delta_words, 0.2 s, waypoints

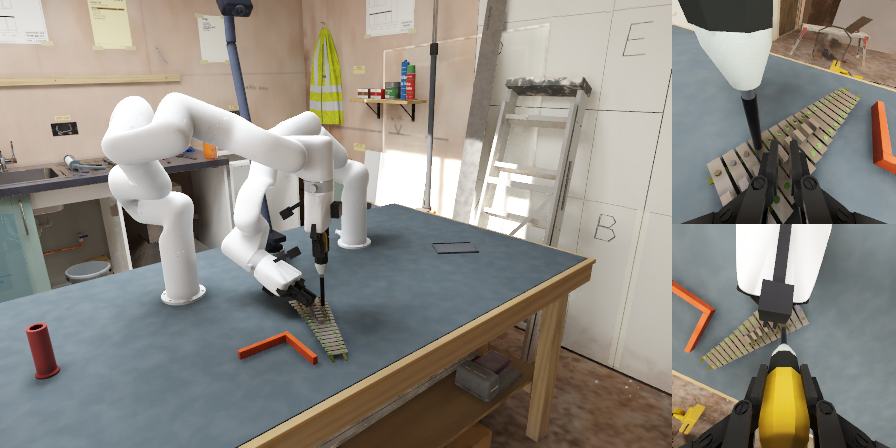R -49 424 1114, 0 100 0, 27 0 96, 33. L -96 566 1102, 79 43 -43, -44 -9 -89, 12. Camera 613, -1 31 95, 100 2 0

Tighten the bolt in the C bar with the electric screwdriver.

R up 2 cw 1 close 10 L down 6 away 2 tipaway 0 open 1
